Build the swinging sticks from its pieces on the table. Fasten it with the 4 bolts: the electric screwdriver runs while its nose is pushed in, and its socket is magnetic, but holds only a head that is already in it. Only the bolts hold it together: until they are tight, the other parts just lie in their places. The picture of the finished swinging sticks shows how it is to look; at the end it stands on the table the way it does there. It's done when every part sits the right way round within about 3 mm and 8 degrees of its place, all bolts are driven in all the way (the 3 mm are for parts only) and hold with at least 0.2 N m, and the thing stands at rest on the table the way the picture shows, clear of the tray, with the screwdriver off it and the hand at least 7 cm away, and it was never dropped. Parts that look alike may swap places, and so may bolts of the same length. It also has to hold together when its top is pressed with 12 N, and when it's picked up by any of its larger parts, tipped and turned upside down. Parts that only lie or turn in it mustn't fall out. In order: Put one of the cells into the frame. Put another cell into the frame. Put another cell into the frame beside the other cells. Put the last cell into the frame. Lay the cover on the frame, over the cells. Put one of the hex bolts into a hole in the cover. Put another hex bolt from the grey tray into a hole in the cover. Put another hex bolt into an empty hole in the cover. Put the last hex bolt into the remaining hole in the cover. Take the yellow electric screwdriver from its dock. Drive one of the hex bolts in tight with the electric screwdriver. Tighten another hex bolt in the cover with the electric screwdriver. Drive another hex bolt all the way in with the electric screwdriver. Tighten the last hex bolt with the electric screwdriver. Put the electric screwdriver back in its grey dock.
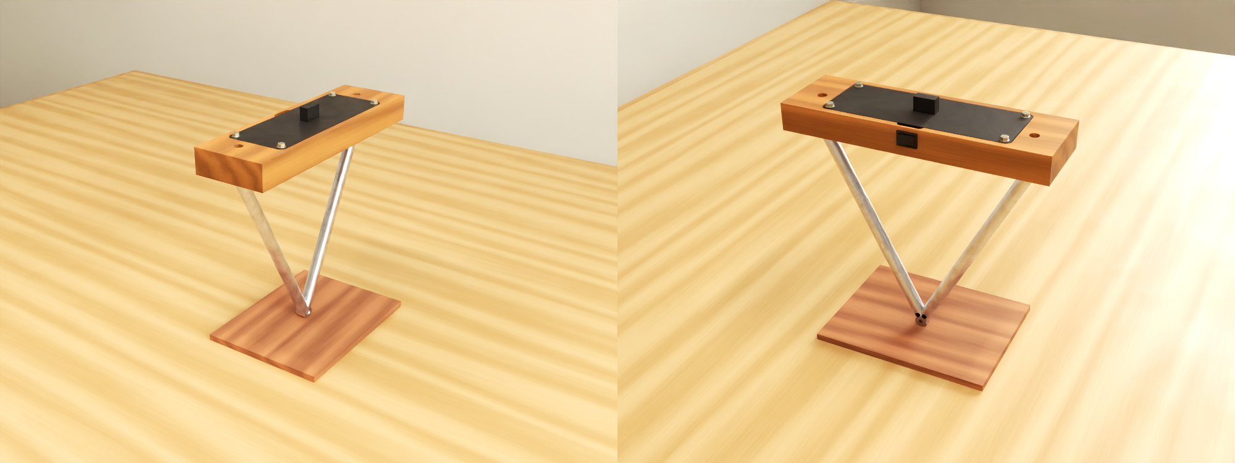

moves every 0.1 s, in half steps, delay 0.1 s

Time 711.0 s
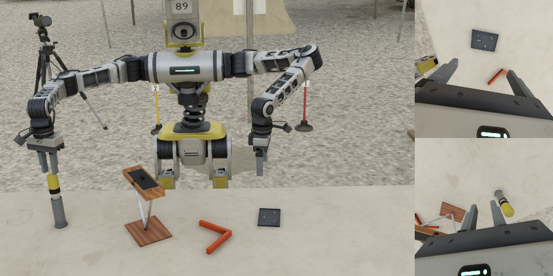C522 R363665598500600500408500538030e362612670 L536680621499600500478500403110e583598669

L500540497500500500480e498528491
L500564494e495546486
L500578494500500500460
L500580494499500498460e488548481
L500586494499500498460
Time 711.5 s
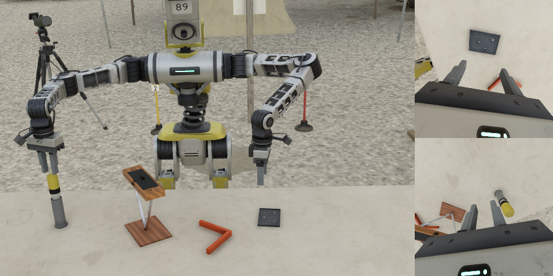C522 R363665598500600500408500538030e362612670 L536693620499600500478500403060e582605666

L499594493500500500466
L500594494
L502584499
L503566500
L502544499
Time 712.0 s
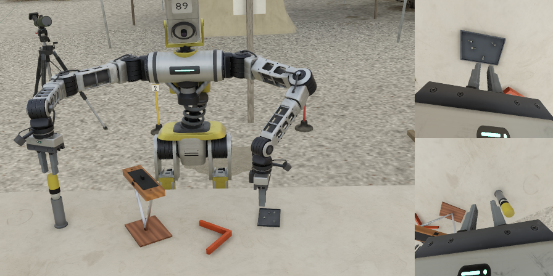C522 R363666598500600500407500538030e362612670 L536717619500600500478500403016e576618661

L502524499
L500510500
hold
hold
hold
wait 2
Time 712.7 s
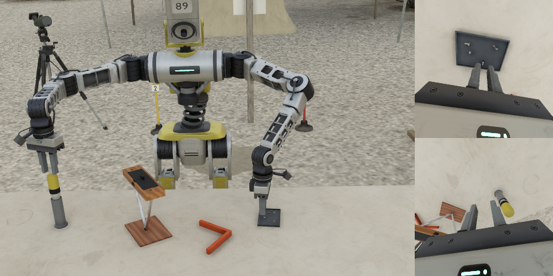C522 R363665598500600500408500538030e362612670 L537723619500600500478500403016e574622660

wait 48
L500500500500500500503
L503504500500498500500
L507506499500496500495
L507508499500496500492
L507508499500496500500
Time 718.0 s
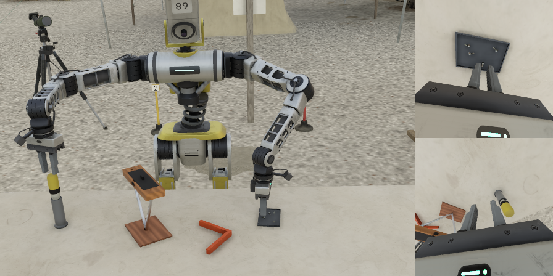C522 R363665598500600500408500538030e362612670 L538724619500600500479500402011e574622660

L507510502500496500500
L507510502500496500500
L506510500500496500500
L504510499498496501500
L503510500
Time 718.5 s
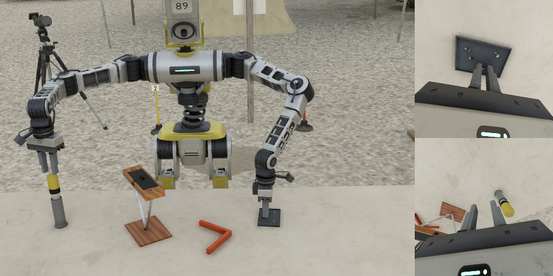C522 R363665598500600500408500538030e362612670 L539727619500600500483500401011e575624660

L501512502
L501512502
L500510500
L498510501
L497510500
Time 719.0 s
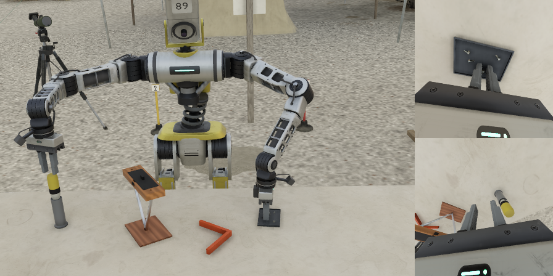C522 R363665598500600500408500538030e362612670 L540729619499600499484499401011e574625660

L500500500
hold
hold
hold
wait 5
L500500500500500500497
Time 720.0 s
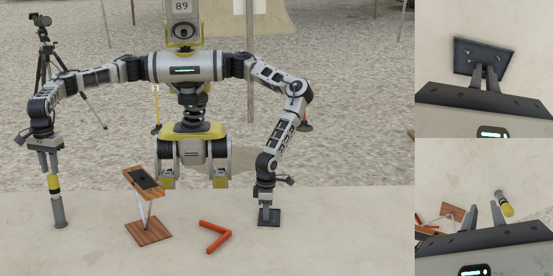C522 R363665598500600500408500538030e362612670 L540730619499600499484499401011e574626660

L498500501
L499500498500500500497
hold
L500500500
L498500501500500500506
hold
L500500500
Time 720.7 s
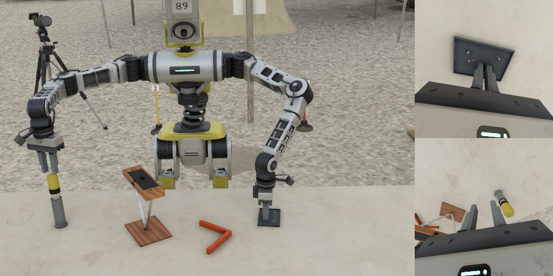C522 R363665598500600500408500538030e362612670 L539730619500600500484500401006e574626660

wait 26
L500498500
L500486500
L497466500
L489440499499506498500
L480424502500516497500
L473426500500526494500
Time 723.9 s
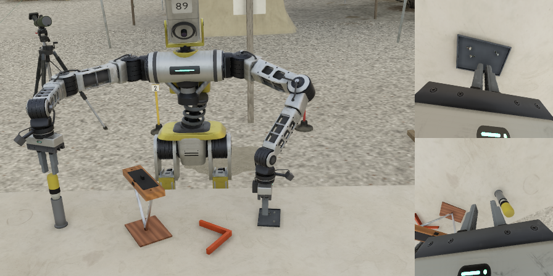C522 R363665598500600500408500538030e362612670 L538723619500600499482499402007e576622661

L470438500499534493500
L470452500499538493500
L472460501498538494500
L473466503498538494500e488474489
Re500500500 L473466503496538493500
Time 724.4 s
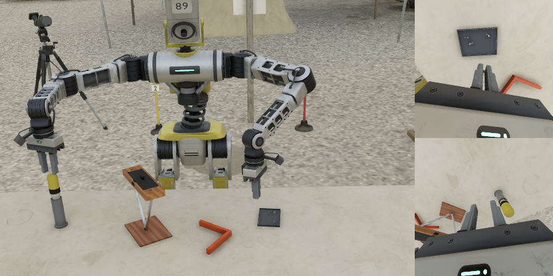C522 R363665598500600500408500538030e362612670 L531707619505600497453500411007e576614660

L472468501495538494500
L472470501495538494500
L469468498495536494500
L467472499495536494500e482478489
Re500500500 L466470498493538495500
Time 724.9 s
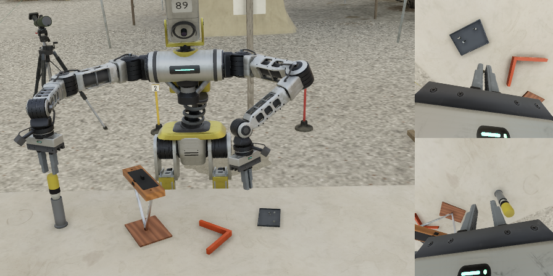C522 R363665598500600500407500538030e362613670 L522697619509599489424500435007e572607657

L466470498493538495500
L466468498492536497500
L466474501492536497500
L463474498490536498500
L460476497490536498500
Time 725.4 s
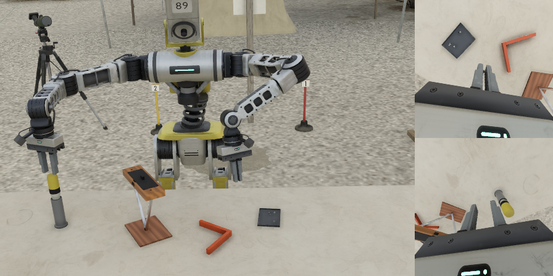C522 R363665598500600500408500538030e362612670 L514690619508598480407500462007e569603655

L460476497490538498500
L460476497489538499500
L460476500489536499500
L459476499489536499500
L457478500487536501500
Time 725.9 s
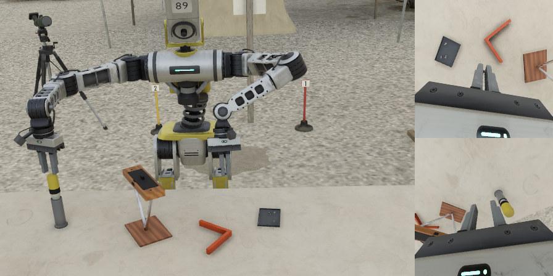C522 R363665598500600500408500538030e362612670 L502683619500595468400500499007e565599653

L457478500489536502500
L459478499487536503500
L459478499487536503500
L459480502487536503500e494488500
L457482500487536506500
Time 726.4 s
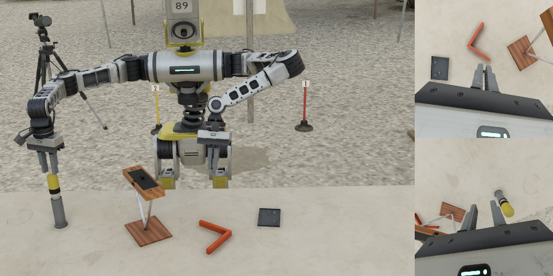C522 R363665598500600500408500538030e362612670 L492678618487591460404500529007e564598653

L457482500487536506500
L456482501487534509500
L453482501488534511500
L453484504488534511500e497498500
L454482503486534512500
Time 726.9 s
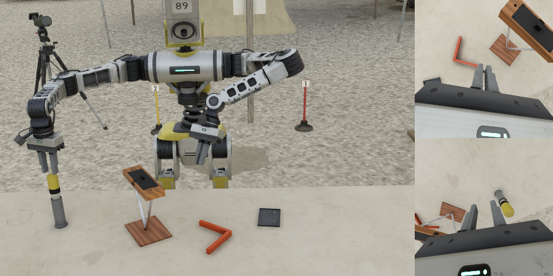C522 R363665598500600500408500538030e362612670 L481673619468584456419499558007e563597653

L456482504486534512500
L457484503488534513500
L457486506489534515500
L457486506490534516500
L457486506489532518500e495502497
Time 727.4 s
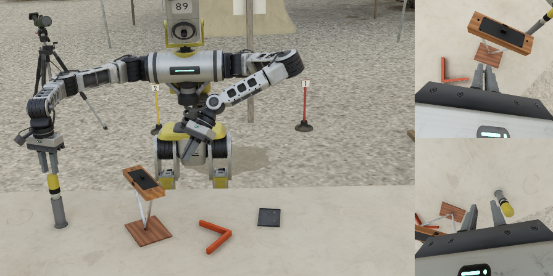C522 R363665598500600500408500538030e362612670 L469668620446574461441500581007e563598653

L456488507490532519500
L457490509490532519500
L458492507493532519500
L458492507494532521500
L458490507494530524500
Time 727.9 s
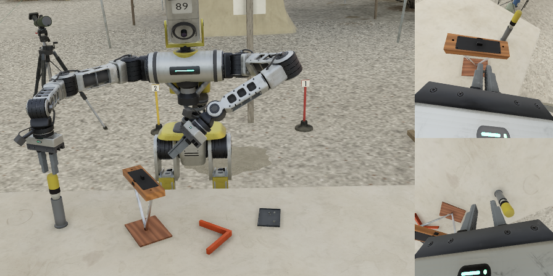C522 R363665598500600500408500538030e362612670 L457665621424560475468500595007e560598651

L460492509496530525500
L460496509497530524500
L457496509498528525500
L452502513500528527500
L450508512500526527500
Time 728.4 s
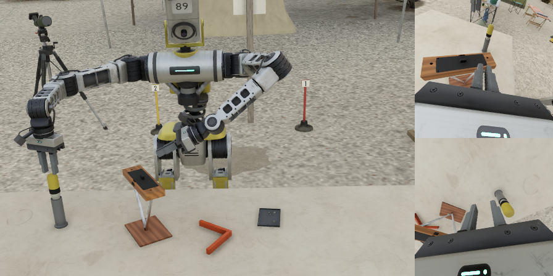C522 R363665598500600500408500538030e362612670 L446664623409541496495500600007e550599647

L444518512501522523500
L443526511502518517500
L456526507501510510500
L474522504
L490512501
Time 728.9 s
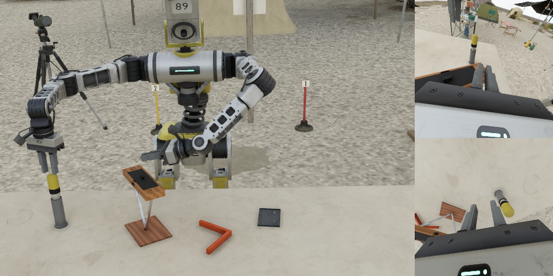C522 R362666598500600500408500538030e362612670 L432669626404523514514500599007e536612642

hold
L500502500
hold
hold
hold
